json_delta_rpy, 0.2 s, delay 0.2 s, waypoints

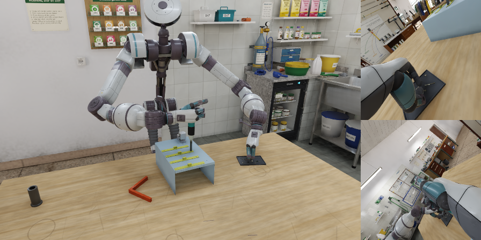R 678 12 346, -54 84 -2, 84 54 -2, 0, tips 86 117 98, 32 55 88, 7 55 89. L 715 314 17, 4 -5 -100, -80 59 -6, 0, tips 24 -45 133, 27 -71 136, 8 -54 93. Base. Camera 1755 -470 752, -88 30 -37, 33 94 -1

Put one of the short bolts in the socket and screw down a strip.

{"right": {"position": {"x": -0.3, "y": -1.0, "z": -3.8}, "rotation": {"roll": 0.3, "pitch": 0.4, "yaw": 0.0}, "thumb": {"thumb_x": -2.1, "thumb_y": 1.2, "thumb_z": 0.1}, "index": {"index_x": 0.5, "index_y": 0.7, "index_z": -6.3}, "middle": {"middle_x": 0.2, "middle_y": 1.2, "middle_z": -7.0}}, "left": {"position": {"x": 0.3, "y": -0.1, "z": 0.4}, "rotation": {"roll": -0.2, "pitch": 0.5, "yaw": 0.0}, "thumb": {"thumb_x": 0.0, "thumb_y": 0.3, "thumb_z": 0.1}, "index": {"index_x": -0.2, "index_y": -0.6, "index_z": -0.1}, "middle": {"middle_x": -0.2, "middle_y": -0.5, "middle_z": -0.6}}}
